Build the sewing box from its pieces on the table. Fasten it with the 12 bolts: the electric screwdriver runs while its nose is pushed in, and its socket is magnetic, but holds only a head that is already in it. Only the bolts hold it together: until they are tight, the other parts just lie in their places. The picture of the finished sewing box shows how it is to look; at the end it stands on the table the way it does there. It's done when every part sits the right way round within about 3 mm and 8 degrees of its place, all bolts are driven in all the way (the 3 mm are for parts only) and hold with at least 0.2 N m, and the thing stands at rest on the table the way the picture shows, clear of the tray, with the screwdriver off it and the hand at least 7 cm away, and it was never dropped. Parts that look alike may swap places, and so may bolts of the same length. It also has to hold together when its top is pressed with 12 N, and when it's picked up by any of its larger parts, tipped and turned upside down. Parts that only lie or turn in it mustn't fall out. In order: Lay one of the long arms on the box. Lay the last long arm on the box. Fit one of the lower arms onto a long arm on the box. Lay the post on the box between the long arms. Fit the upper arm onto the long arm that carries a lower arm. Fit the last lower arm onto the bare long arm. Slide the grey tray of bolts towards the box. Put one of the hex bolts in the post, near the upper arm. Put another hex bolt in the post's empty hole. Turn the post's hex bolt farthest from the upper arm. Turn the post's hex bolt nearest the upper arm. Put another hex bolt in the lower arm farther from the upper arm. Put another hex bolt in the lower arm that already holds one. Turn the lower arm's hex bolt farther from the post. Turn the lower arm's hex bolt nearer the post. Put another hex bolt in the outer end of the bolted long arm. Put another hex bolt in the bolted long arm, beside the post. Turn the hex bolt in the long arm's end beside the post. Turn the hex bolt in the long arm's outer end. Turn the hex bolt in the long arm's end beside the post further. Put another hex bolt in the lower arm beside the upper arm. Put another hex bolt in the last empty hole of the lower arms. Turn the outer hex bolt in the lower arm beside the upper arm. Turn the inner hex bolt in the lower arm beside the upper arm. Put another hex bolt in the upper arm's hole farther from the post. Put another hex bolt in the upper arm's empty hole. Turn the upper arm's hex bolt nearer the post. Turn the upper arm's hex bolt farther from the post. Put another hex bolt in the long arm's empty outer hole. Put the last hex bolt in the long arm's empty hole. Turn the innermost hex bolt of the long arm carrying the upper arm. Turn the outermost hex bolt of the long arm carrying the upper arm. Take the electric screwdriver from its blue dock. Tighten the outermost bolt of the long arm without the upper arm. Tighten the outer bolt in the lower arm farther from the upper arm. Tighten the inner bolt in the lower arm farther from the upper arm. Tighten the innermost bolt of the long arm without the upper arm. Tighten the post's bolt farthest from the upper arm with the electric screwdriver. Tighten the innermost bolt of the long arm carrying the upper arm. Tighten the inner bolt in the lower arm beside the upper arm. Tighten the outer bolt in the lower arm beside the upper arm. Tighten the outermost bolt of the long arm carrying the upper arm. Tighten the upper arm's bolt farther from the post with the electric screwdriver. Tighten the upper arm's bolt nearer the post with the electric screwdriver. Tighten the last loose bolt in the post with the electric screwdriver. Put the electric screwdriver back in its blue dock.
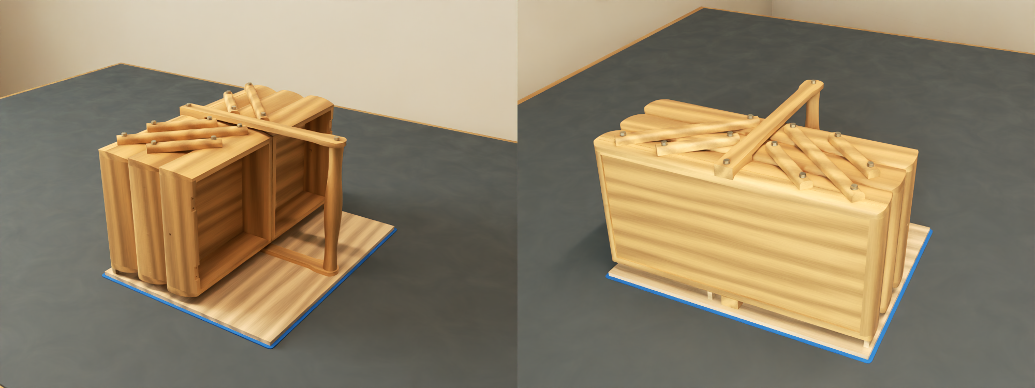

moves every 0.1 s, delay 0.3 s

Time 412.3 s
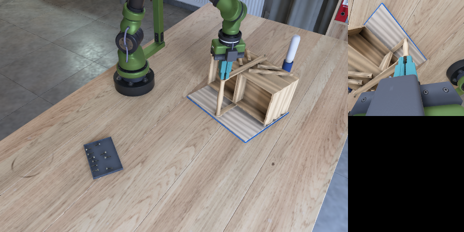C544 R542647452500600500400500492006e481564493

R500501499499552500500
R500501499499553500500
R500501499500553500500
R500501499500553499500
